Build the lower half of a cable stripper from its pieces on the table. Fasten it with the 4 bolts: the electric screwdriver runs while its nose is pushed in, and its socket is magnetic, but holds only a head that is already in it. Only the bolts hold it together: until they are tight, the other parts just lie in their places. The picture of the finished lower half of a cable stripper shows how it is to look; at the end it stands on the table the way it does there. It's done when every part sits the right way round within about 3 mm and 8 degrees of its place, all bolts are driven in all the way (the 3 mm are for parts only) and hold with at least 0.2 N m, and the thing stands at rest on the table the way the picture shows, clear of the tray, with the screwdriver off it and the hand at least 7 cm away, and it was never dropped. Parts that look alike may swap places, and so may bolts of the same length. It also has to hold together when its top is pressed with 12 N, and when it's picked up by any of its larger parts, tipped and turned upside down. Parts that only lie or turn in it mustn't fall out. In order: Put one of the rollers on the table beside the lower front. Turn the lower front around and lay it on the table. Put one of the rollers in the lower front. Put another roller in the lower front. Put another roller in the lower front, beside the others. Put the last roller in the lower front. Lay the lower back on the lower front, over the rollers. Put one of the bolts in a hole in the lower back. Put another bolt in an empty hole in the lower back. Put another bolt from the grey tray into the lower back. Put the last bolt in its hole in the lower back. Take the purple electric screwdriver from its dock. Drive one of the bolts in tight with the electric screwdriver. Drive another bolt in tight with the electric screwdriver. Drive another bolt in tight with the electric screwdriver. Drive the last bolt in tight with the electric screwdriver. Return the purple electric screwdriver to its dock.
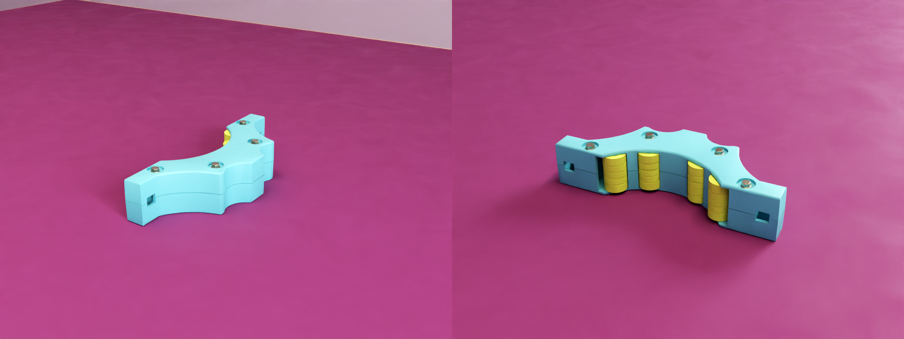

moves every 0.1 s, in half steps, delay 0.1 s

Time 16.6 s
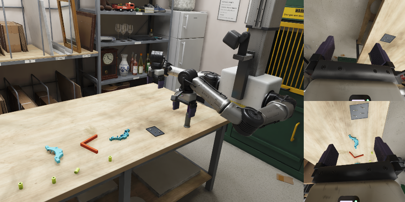C522 R512617620497600502566503425094e529609687 L546619523500600504433497575094e612607485

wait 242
B500499503
B500497511
B500494522
B500491533
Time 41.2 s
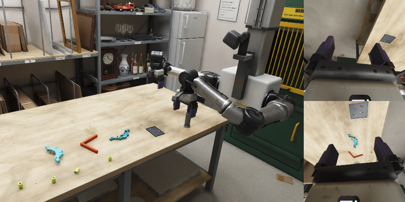C522 R511617618497600502567503426094e528609686 L547619521500600504432497573094e613607485

B500488542
B499485552
B498483560
B497481566
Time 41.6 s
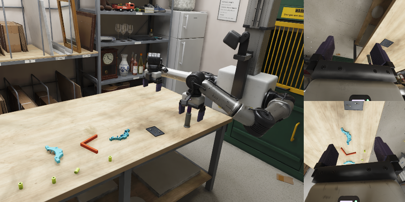C522 R506616602497600501577503436094e514609674 L555619512499600504422497563094e624607485

B496479571
B495478576
B493477579
B492478579
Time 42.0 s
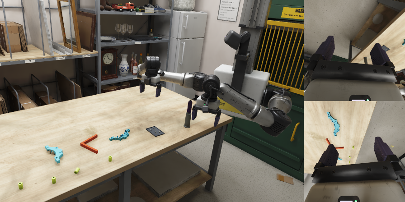C522 R503616578497600501589503455094e496609650 L570619500498600504410497544094e643607489

B491479578
B489480576
B489481573
B489483567
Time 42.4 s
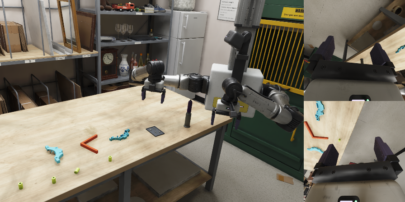C522 R508616554497600500597503477094e484609622 L591619494497600503403497522094e665607500

B489486560
B491489552
B492491544
B493493534
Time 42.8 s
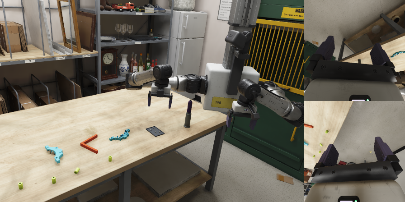C522 R516617538497600499600503494094e480609599 L609619494497600503400497505094e681607513

B495496523
B498498512
hold
hold
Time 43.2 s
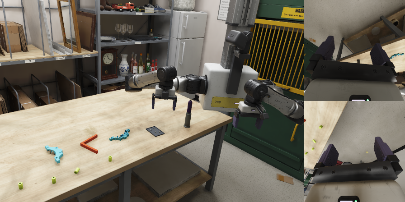C522 R520617534497600499600503500094e480609590 L615619495497600503400497499094e687607520

hold
hold
hold
hold
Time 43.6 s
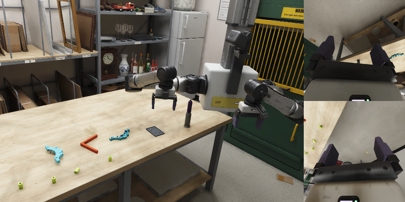C522 R520617534497600499600503500094e480609590 L615619495497600503400497499094e687607520

hold
hold
hold
hold
R498500500500502500460
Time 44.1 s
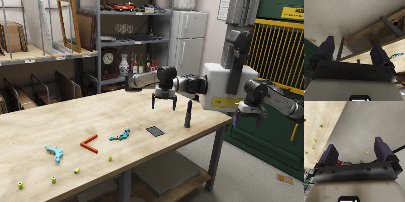C522 R520617533497600499600503500094e480609590 L615619495497600503400497499094e687607520

R490506497502510500460
R481514493504520501460
R465524489508538499500
R450534483510554497464
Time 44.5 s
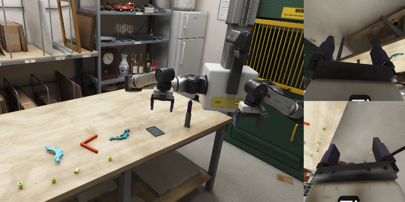C522 R517619533497600502599504489082e480609591 L615619495497600503400497499094e687607520

R438544478515568494500
R433548475515580492500
R427548473513584492500
R423546472511584489500
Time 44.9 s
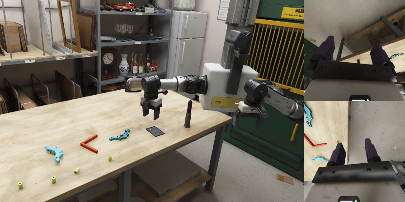C522 R505628529506599512579503439050e479611594 L615619495497600503400497499094e687607520

R421546470510584485500
R421546468508584485500
R421544468506584485500
R421542468502582484500
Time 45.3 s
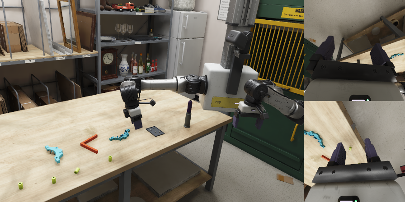C522 R490638522524596511528503404050e479613595 L615619495497600503400497499094e687607520

R423542468498584484500
R425542468496584483500
R423540470494584485500
R419540468490584485500
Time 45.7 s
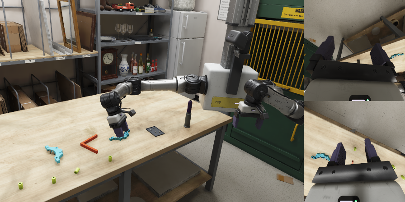C522 R475647515537592491467504406050e479615596 L615619495497600503400497499094e687607520

R415544467488584486500
R413546469485584488500
R415544469485586492500
R415544469483586494500
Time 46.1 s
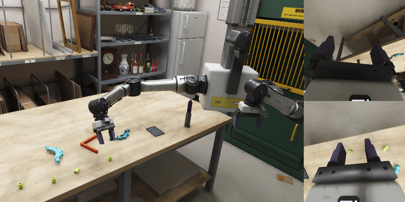C522 R458656507531587461418503443050e479617597 L615619495497600503400497499094e687607520

R409546468480584495500
R405548468480584499500e504512482
R409546468482584502500
R419544473483580504500
